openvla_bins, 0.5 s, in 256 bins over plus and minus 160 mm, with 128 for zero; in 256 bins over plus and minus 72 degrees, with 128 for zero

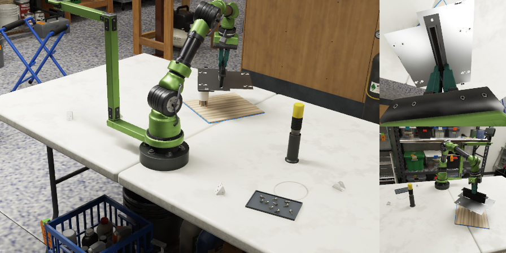R 133 -258 2087, -9 84 54, -100 -9 -1, 11. Camera 1618, 3 -90 -43

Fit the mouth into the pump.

126 122 129 128 129 127 0
